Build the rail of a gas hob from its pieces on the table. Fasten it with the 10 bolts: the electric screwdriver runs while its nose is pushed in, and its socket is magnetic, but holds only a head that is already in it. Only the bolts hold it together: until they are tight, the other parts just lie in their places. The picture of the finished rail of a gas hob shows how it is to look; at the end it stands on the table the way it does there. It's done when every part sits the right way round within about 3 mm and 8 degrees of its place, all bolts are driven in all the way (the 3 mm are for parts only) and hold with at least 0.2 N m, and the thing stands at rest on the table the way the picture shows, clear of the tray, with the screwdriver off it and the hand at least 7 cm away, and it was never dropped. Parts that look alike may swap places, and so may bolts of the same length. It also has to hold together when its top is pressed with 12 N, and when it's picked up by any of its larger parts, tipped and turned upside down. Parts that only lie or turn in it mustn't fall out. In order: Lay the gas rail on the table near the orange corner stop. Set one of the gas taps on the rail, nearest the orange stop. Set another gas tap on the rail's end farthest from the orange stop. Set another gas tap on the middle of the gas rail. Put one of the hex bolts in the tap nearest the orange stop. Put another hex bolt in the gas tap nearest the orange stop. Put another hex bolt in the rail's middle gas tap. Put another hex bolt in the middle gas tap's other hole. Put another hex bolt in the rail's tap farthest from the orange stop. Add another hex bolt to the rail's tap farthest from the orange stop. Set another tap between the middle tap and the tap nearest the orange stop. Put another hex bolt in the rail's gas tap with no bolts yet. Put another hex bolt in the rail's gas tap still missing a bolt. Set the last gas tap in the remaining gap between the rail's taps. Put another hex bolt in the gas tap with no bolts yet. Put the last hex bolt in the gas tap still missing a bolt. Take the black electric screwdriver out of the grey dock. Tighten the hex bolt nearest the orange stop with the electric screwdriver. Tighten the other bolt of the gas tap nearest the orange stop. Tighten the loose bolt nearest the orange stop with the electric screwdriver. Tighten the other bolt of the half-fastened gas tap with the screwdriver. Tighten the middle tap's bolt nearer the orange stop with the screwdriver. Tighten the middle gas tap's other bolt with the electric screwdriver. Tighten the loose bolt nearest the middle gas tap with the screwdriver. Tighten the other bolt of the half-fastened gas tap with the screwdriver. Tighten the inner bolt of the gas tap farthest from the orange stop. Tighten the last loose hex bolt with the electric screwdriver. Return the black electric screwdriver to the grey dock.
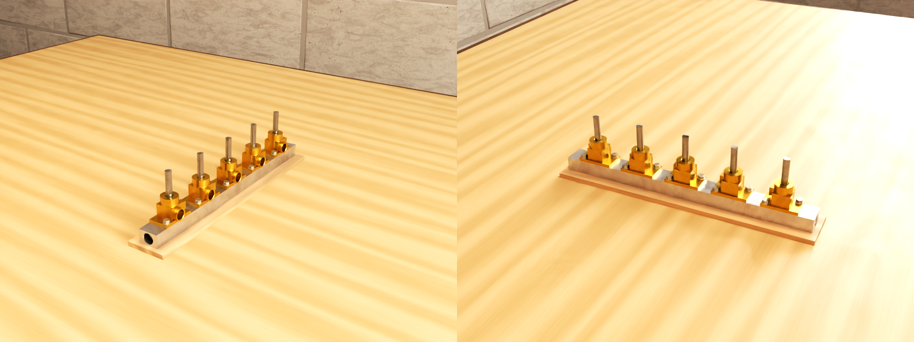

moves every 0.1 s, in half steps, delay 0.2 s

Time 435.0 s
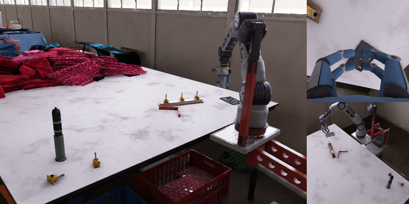C519 R628637724502600493560504580012t518487631i518514631m482514631r482486630e630519652

R506554504508536504500
R502538500504522502500
R502522500504512500500
R500514500
R500508500
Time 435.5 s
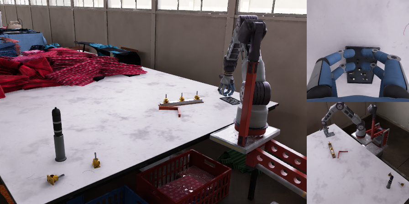C519 R634652727499600502589500545012t518487631i518514631m482514631r482486630e634524658

R500506500
hold
hold
hold
hold
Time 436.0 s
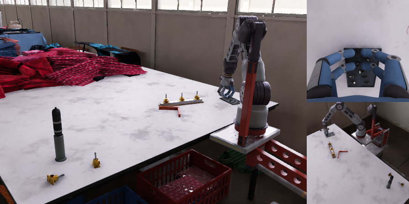C519 R634655727499600504590499543012t518487631i518514631m482514631r482486630e634525659

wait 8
R500502500
R500508498
R500512498
R500512498
R500508500
R500504500
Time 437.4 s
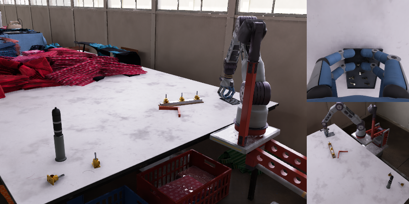C519 R634656727499600504590499543012t518487631i518514631m482514631r482486630e634525659

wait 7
Rt500504500i500497500m500497500r500503500
Rt500506500i500495500m500495500r500505500
Ri500495500
Rt500504500i500495500m500495500r500505500
Rt500504500i500495500m500495500r500505500
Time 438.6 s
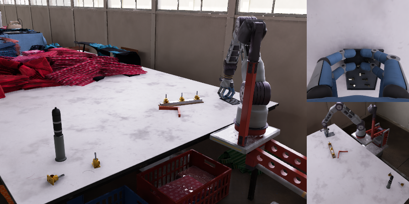C519 R634657727499600504590499543007t518490631i518512631m482512631r482488631e634526660

Rt500501500i500497500m500499500r500501500
R500498500t500499499i500499499m500498498r500502498
R500492500i500499498
R500484500
R500478500
